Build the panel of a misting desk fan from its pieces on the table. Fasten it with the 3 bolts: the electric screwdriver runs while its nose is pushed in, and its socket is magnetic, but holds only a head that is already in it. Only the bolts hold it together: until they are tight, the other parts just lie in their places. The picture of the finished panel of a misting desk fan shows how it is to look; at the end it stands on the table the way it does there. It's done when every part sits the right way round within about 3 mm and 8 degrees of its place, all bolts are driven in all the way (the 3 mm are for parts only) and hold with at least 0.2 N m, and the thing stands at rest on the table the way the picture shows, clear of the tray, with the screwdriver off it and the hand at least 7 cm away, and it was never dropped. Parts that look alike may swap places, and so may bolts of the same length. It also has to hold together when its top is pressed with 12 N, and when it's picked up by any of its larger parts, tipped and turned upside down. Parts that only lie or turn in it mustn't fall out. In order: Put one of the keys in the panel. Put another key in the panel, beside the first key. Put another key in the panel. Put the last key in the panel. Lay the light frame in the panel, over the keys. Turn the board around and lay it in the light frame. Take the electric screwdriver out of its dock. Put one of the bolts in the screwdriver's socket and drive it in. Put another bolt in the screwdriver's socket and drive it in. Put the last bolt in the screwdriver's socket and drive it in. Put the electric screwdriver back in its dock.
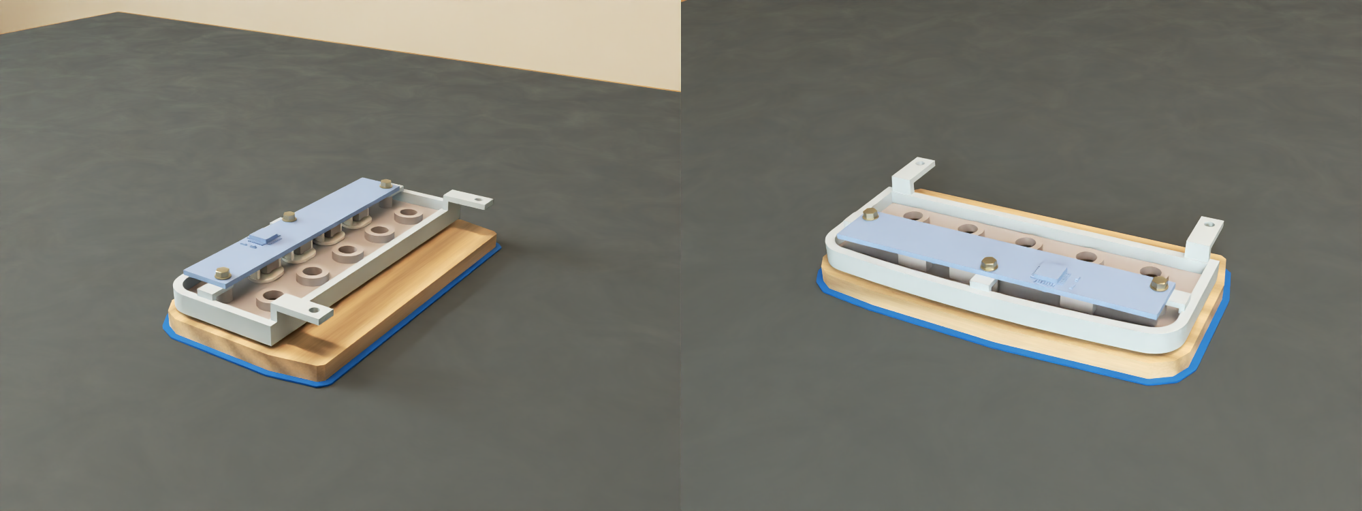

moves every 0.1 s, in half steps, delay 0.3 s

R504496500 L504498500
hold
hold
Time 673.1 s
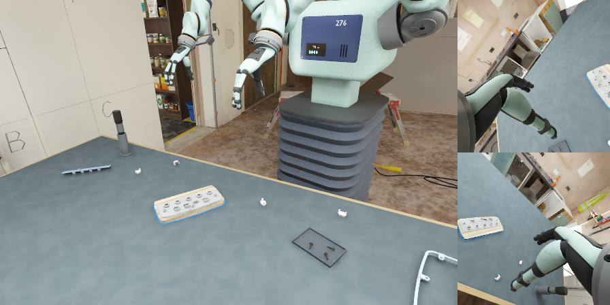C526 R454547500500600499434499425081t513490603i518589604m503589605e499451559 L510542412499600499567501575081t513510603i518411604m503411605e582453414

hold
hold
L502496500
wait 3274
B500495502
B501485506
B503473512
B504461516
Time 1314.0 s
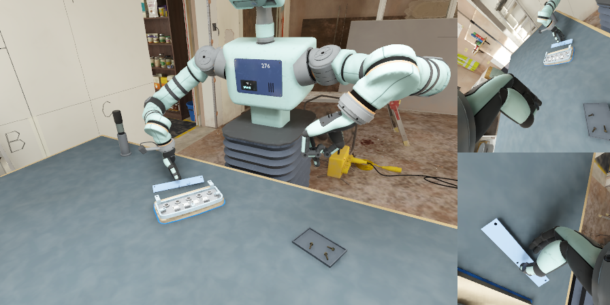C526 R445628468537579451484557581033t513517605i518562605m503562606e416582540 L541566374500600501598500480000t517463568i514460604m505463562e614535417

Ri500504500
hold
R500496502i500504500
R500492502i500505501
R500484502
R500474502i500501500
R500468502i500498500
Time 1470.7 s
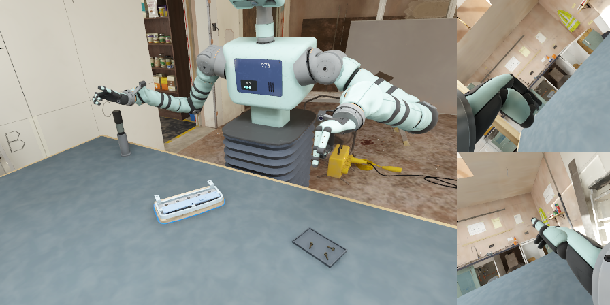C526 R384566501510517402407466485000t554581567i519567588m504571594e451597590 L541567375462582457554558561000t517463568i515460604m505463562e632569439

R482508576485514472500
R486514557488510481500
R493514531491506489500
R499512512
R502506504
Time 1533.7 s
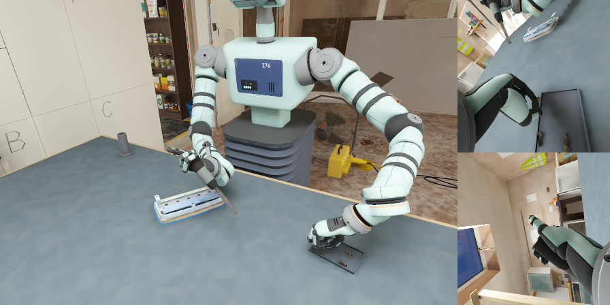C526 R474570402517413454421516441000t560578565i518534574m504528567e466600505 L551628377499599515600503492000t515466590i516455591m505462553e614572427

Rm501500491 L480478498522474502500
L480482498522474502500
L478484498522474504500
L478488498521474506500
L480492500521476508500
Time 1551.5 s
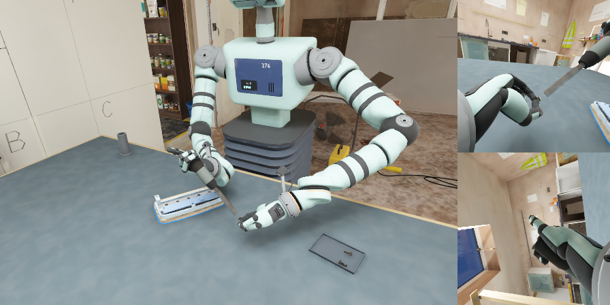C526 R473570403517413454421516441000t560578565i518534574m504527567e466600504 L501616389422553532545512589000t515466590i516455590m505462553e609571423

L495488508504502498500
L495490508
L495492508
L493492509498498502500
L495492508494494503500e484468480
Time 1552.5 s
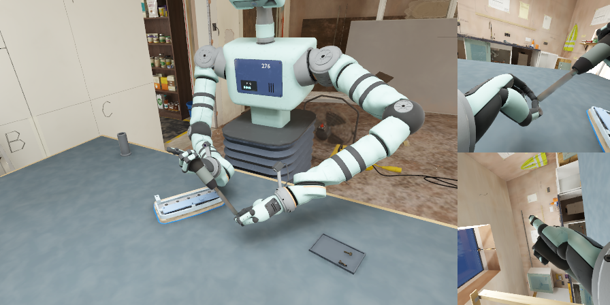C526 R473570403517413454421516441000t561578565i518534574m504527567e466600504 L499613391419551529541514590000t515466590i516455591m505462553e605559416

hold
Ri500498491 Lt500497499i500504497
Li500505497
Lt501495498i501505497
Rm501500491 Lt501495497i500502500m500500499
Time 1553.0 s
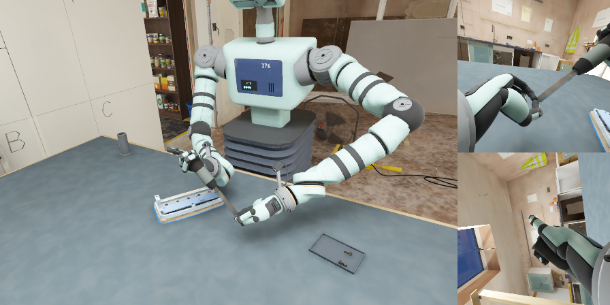C526 R473570403517413454421516441000t561578565i518534574m504527566e466600504 L499613391418550527539516591000t515467590i516455590m505462554e604558416

L502498502t501496498
L502500502500502498500i500501500
Ri501498490 L504502500502504498500m500500499
Rm500500490 L506504499t500497499i500501500
L506506499502502498500m500500501
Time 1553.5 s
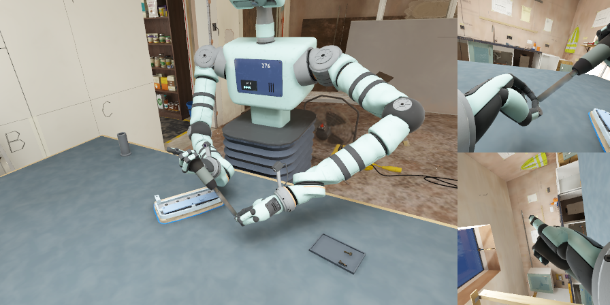C526 R473570403517413454421516441000t561578565i517533574m504527566e466600504 L499613391418550527539516591000t515466590i516457590m505462554e605558416

R500494504500498498500 L506506499502504498500
R500496504 L504504500502502498500
L502498502
L500496504
hold
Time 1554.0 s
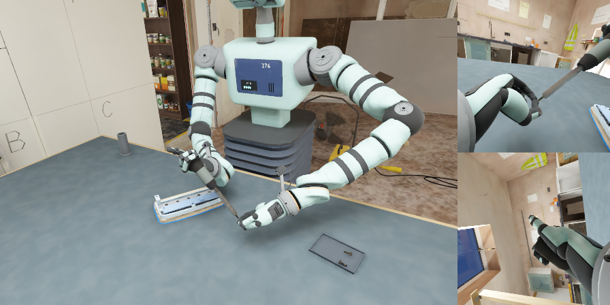C526 R473570403517413454421516441000t561577565i518533573m504527566e466600504 L501616389420551531543513590000t515465590i516456590m506462554e606562418

hold
hold
hold
Lm500500501
hold
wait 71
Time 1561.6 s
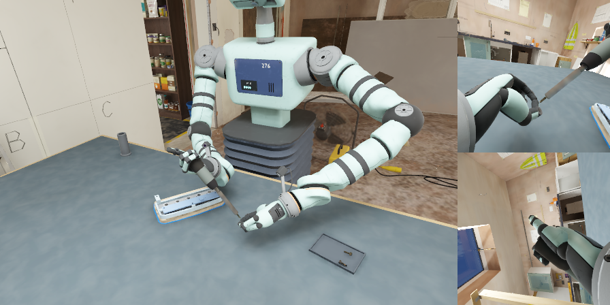C526 R473570403517413454421516440000t561577565i518533573m504526566e466600504 L501616389420551531542512590000t515465590i516456591m506462555e607562418

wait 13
Lt501495497i501504498m500501501
L502496504t502489493i502510494
L506496503t503482488i503516489m500500499
L508484501t504481486i504517487
L506470501i504517486m500500498
L504456502t504480485i504518486m500499498
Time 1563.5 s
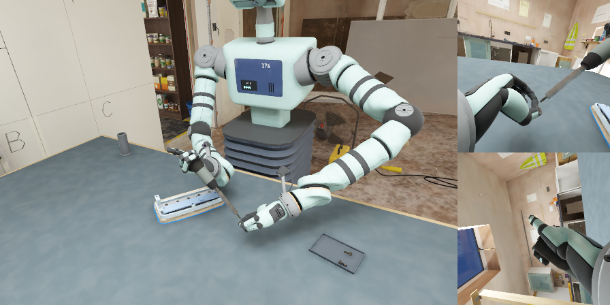C526 R473570403517413454421516440000t561577565i518533573m504526566e466600504 L502616389420551531542512590000t515465590i516457590m506463556e607562418

L502448504
L500456504
L498468504i504518485
L498482504
L500492504
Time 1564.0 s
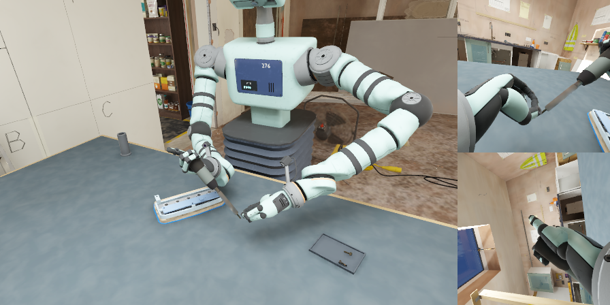C526 R473570403517413454421516440000t561577565i518533573m504526566e466600504 L504607388420551531542512590000t514464590i516457591m506462553e609555417

hold
hold
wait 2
L497496506
L491498507498502498500
L479504510496508496500e488528501
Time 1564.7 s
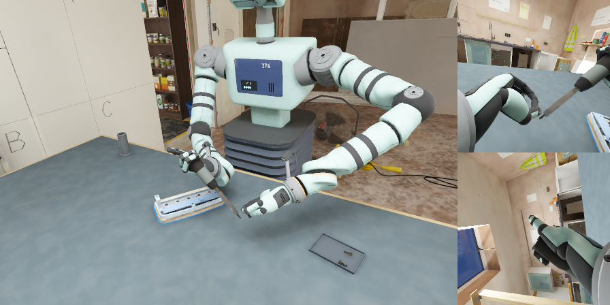C526 R473570403517413454421516440000t561577565i518533573m504526566e466600504 L504605388420551531542512590000t514464590i516457591m506462553e610552416

L462512516495516491500
L451518521495524491500e469574509
L447518526495532493500
L459518530496534500500
Ri500498490m501501491 L477518530497534508500e459604544
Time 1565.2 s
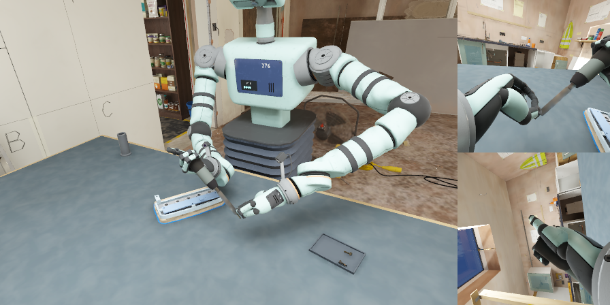C526 R473570403517413454421516441000t561577565i518533573m504526565e466600504 L499607390424555535549513586000t514464590i516457591m506462553e606556416

Rm501501491 L495520530498534518500e459604558
Rm501501490 L513526530499528524500e463596564
Ri500499489 L525528529499520528500e469582565
Rm500501490 L529528525499514526500e476564558
L524522523498508520500i504519485
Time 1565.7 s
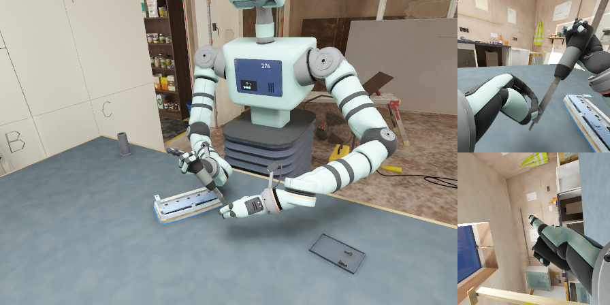C526 R473571403519414452421516440000t561577566i518531573m504524563e465600506 L491612396437554556573518566000t514463590i516457591m506462553e597583426

Rm500502490 L510514517499504510500
Rm500502489 L501502510e491510509
hold
Lt504481485i504518485
R500494504496502498500
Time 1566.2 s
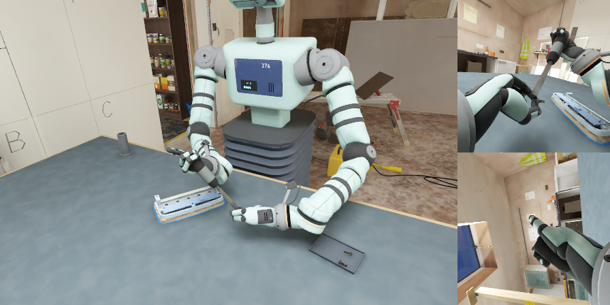C526 R473570403518414452422517440000t561577565i517531573m504523563e465601506 L498618401434541563575533557000t514463590i516457591m506462553e593597438

hold
hold
R500494504500500500500 Li504517486
L500490502t503487491i503512491m500501503
L500486502t501498497i500502497m500502506
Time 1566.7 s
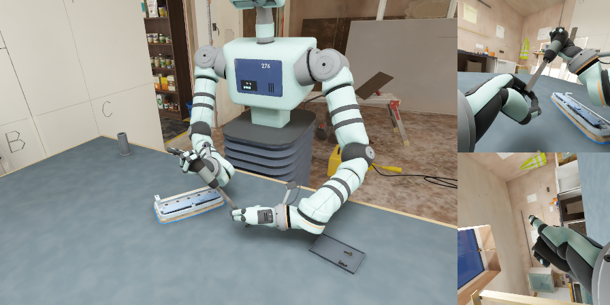C526 R473570403516412455421516441000t561577565i517531573m504523563e466600504 L498618401434541563575533557000t514464591i516457591m506462553e593598439

R500496502 L500484502t500508500i499493500m500501508
L500488504t500504500i499496500
L500498504t500508501i499492501m500500504
L500508504t500506500
L500516504m499500502
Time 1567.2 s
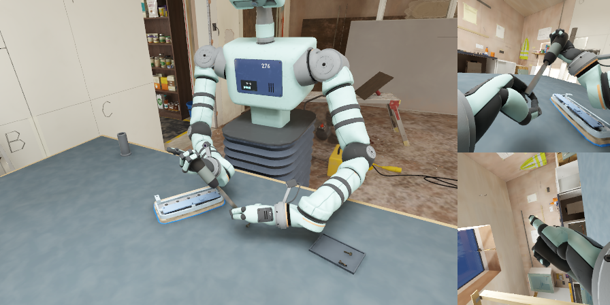C526 R473570403516412455421516441000t561577565i517531573m504523563e466600504 L498616401434541563575532557000t514465590i516455591m506464558e593597439

R500494504500500500500 L500516504m499500501
hold
L500498502m500500499
hold
R500496502
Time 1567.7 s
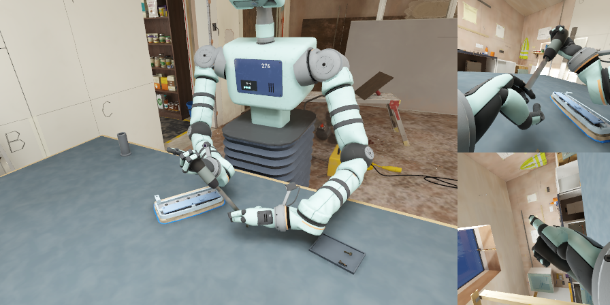C526 R473570403516412455421516441000t561577565i517531573m504523563e466600504 L498620401434541563575533557005t514473590i515448592m505464563e592598440

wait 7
R500494504
R497492506
R497490510502500500500
R500488522506504503500
R506488537509508507500
R518492554513510509500
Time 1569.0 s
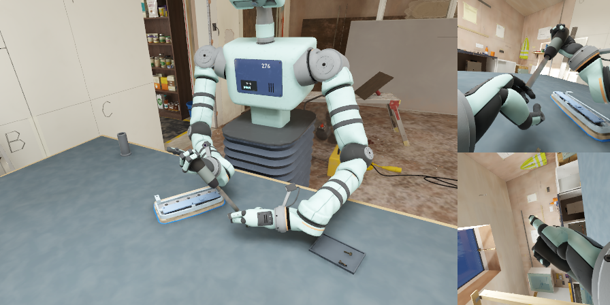C526 R473570403517413454421516441000t561577565i517531573m504523563e466600504 L498620401434541563575532557006t514474590i515447592m505464562e592598440

R527496567517514514500
R532498572520518516500e528532572
R534500572522520517500e519524566
R529500564520520516500e518520556
R522500553520520516500e519516546
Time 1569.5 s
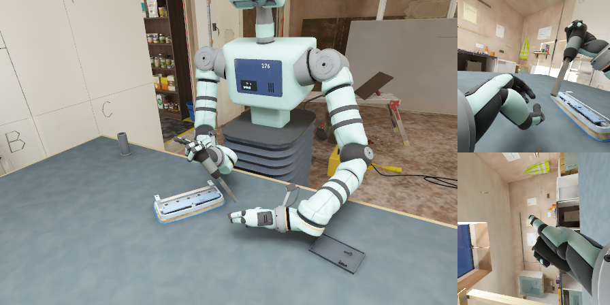C526 R477569414519420443415516449000t561577565i517531573m504523563e470608518 L498620401434541563575532557006t514474590i515447592m505464562e592598440

R518498542520520516500e518510536
R514498534518520518500e515504528
R511498527516522518500e514502518
R506496521516522518500e511502509
R499494510516522518500e508500499
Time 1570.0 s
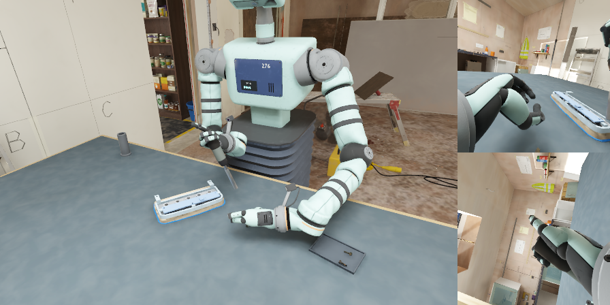C526 R484570429517438424405511470000t561577565i517531573m504523563e477614534 L498620401434541563575532557006t514474590i515447592m505464562e592598439

R494492501516524518500e503498488
R490490495514524520500e500496480
R491492491514522518500e498496478
R491500493511518513500
R492506495507512509500e493498487
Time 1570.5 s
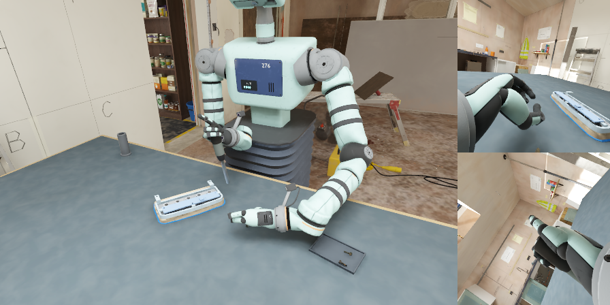C526 R485570433509454412400496492000t561577565i517531573m504523563e479614536 L498620401434541563575533557006t514474590i515447592m505464562e592598439

R496508498506508505500
R498508500e487498493
hold
hold
hold
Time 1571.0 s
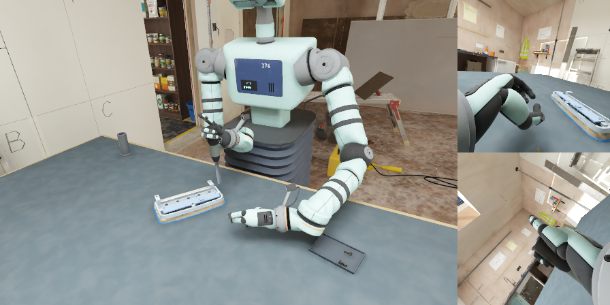C526 R483571430500462407401485506000t561577565i517531573m504523562e479613532 L498620401434541563575532557006t514474590i515447592m505464562e592598440

R500498504502500502500
hold
R500496502500500500500
hold
hold
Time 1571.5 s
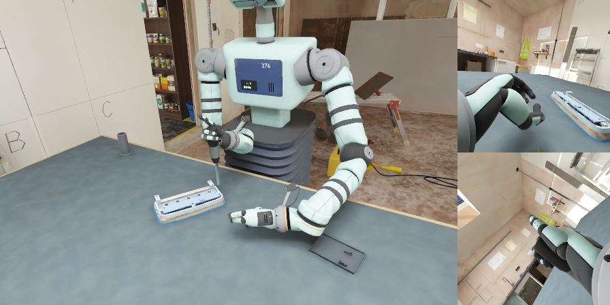C526 R483572430500463407402484506000t561577565i517531573m504523562e477613532 L498620401434541563575533557006t514474590i515447592m505464562e592598440

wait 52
R498496504500500502500
R498494504498500504500
R498494502493500505500
R496494502493502505500
R496494502495502506500
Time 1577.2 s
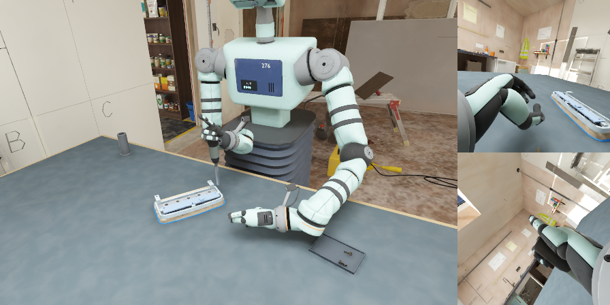C526 R482572430501462407402483506000t561577565i517531573m504523562e476613531 L498620401434541563575533557006t514474590i515447592m505464562e592598440

R498494502496500504500
hold
hold
hold
hold
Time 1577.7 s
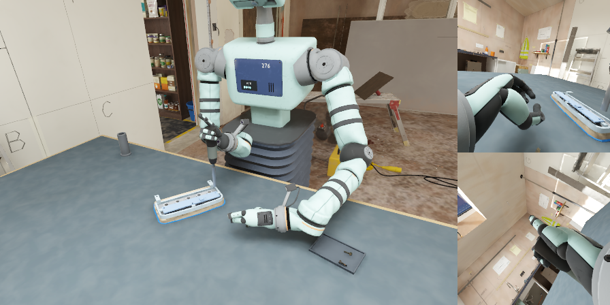C526 R482571430502457410403479508000t561577565i517531573m504523562e474612530 L498620401434541563575532557006t514474590i515447592m505464562e592598440

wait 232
R498496502500498500500 L506496499496500500500
R494494499496496498500 L515492496494502495500t501499500i500501500
R487492494493490493500 L529488489489504491500
R481488490491484491500 L544484483483504486500t500499500
R475486487489482489500 L557480476480506484500t500499500i500502500
R471486487486478484500 L568476471476508481500t500496498i500504498m500500499
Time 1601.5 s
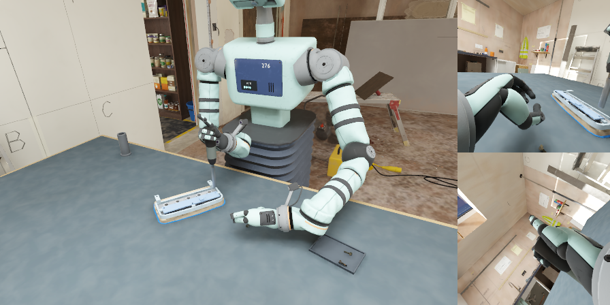C526 R481571430504455411402481506000t561577565i517531573m504523562e473612530 L500619400436545562577532555005t515474590i515448592m505464562e593597439

R471486485484476484500 L570476467474508479500t501493497i501507496m500500497
R471488485484478484500 L568480465474506479500t501491496i502508495
R471492485484478484500 L566484465474508481500t500502502i500498502m500500499
R472494483482478484500 L568490467472508481500m500500502
R470496483481478486500 L568492467472508481500t499505503
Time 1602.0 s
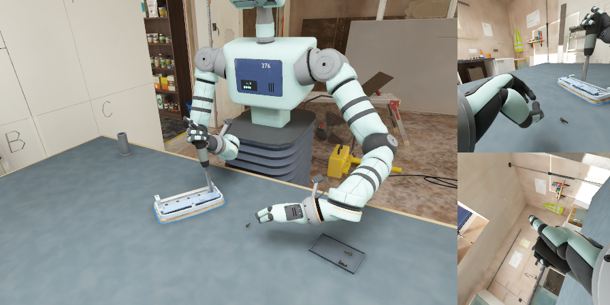C526 R474568425514442420401493487000t561577565i517531573m504523562e461609525 L518615391449568553585530544000t515469588i516453589m505464560e605588434

R471496485481478486500 L570492469472508481500i499498501
R473496485482478484500 L570500471472506483500m500500502
R474494483482480484500 L570508471472506483500
R474492483480480484500 L570518469472508483500
R474490483479480486500 L570528469472508483500
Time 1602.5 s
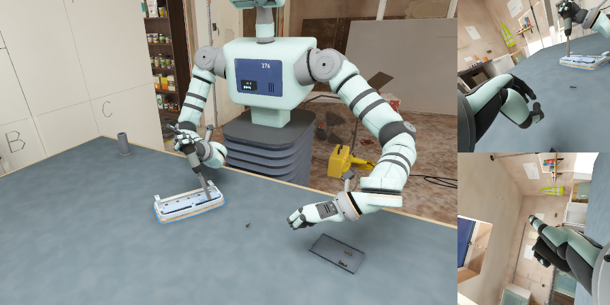C526 R466568420521426436406503466000t561577565i517531573m504523562e449603520 L538614381466587535592524530002t515471591i515450592m505464561e614579431

R474490483479482486500 L568534471471506485500
R473490485482484484500 L564536471471506487500
R479496488483486486500 L553536476475506487500
R485502490487490491500 L540534482481504490500
R490506495492494495500 L525526491487502493500
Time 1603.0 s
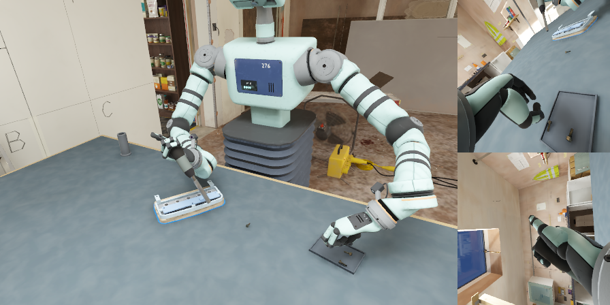C526 R459567415519412456415507448000t561577565i517531573m504523562e444597512 L558622370481597511597517519002t515472591i515450592m505464563e619577433

R496508500 L510518499
R498504502500498498500 L502510502
R500498504
hold
hold
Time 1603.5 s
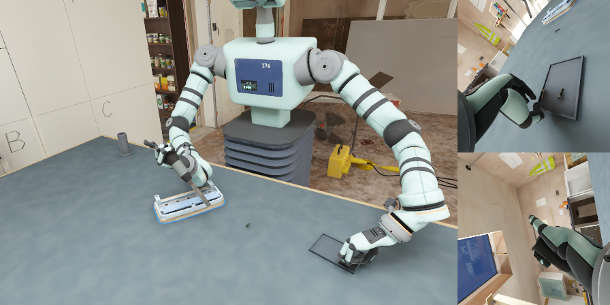C526 R456569413517408465419507442000t561577565i517531573m504523562e445594507 L566631366487599499598513514002t515472591i515450592m505464563e619579435

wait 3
R500496502498500500500
hold
R500494504
R500494504
hold
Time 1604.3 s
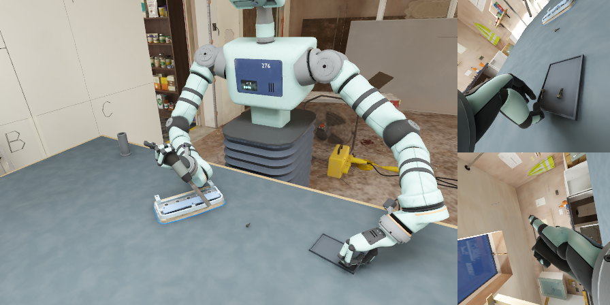C526 R456569413517408465419507441000t561577565i517531573m504523562e445594507 L566631366487599499598513514002t515472591i515450592m505464563e619580435

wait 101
L497494506498504500500
L497492510498508498500
L493490513498514496500
L484486516498522496500
L481484522497528494500
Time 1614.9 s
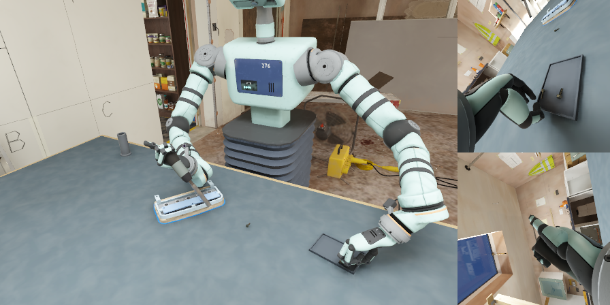C526 R456569413517408465419507441000t561577565i517531573m504523562e445594507 L565631366487599499598513513002t515472591i515450592m505464563e619580435

L479482526497532492500
L479478526497534494500
L483476524497534494500
L485476525497534494500
L485478523497534494500
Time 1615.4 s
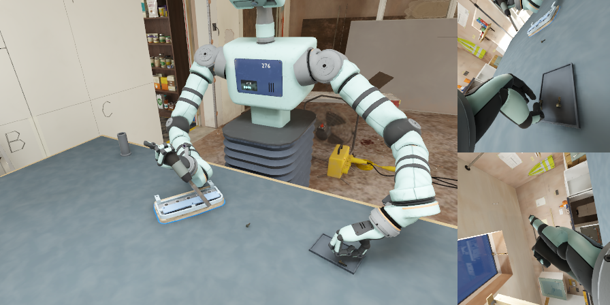C526 R456569413517408465419507441000t561577565i517531573m504523562e445594507 L562628371493600499599507490002t515472591i515450592m505464563e618578432

L486482521499534494500
L488486521498534496500
L490490521496536496500
L490492519496536496500
L492496519498534496500
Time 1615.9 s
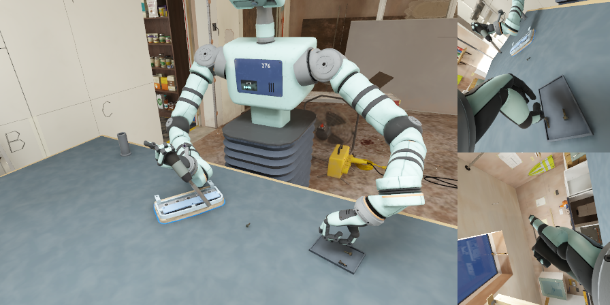C526 R456569413517408466419507441000t561577565i517531573m504523562e445594507 L558623377498600497591501458002t515472591i515450592m505464563e615574428

L494496519498534496500
L496496518498534496500
L496496516498534496500
L496496514498534498500
L499496512500536498500
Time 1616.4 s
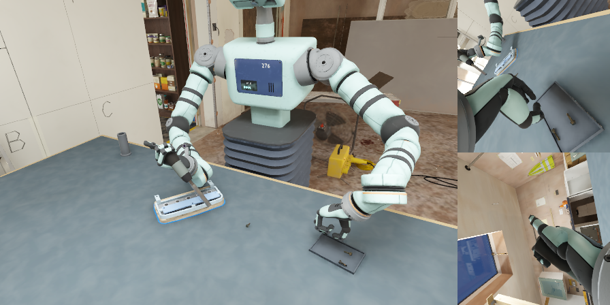C526 R456569413517408465419507441000t561577565i517531573m504523562e445594507 L555623381500600495572496430002t515472591i515450592m505464563e611573425

L501496512500536496500
L501494510500534496500
L501494508500534498500
L503496508500534498500
L503496506500534498500
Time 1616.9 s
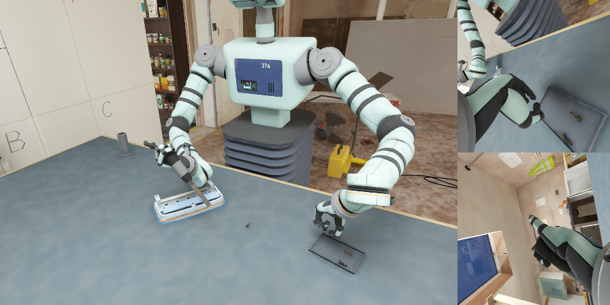C526 R456569413517408465419507441000t561577565i517531573m504523562e445594507 L555623384501600494544494410002t515472591i515450592m505464563e607571422

L504496504502534498500
L506496503502534498500
L506496503502536498500
L506496503504536496500
L508496499504534496500e477480485
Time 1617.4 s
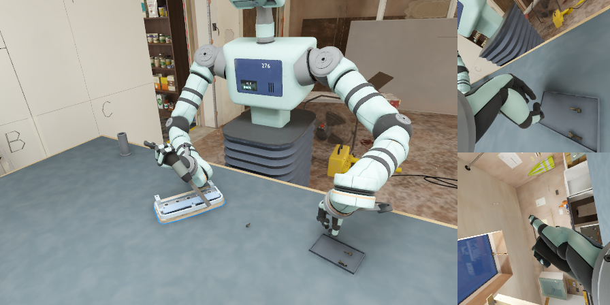C526 R456569413517408465419507441000t561577565i517531573m504523562e445594507 L556622385501600494512494401002t515472591i515450592m505464563e602569419

L510498499504534496500
L510502497504534496500e477484487
L511508495504534496500
L511512495506534497500e473492489
L513512493506534497500
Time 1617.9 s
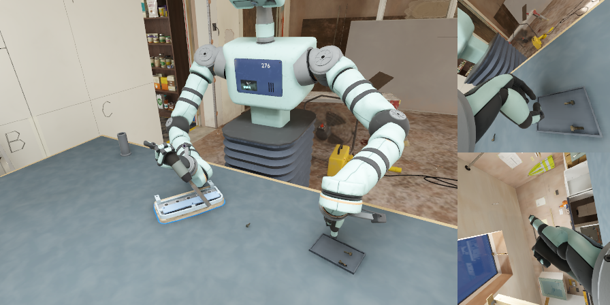C526 R456569413517408465419507441000t561577565i517531573m504523562e445594507 L558623385502600498478499402002t515472591i515450592m505464563e597566416

L513510491506532497500e471494493
L513506491508532497500
L511502489508532497500e467492492
L509504491506528497500
L507508493504522496500
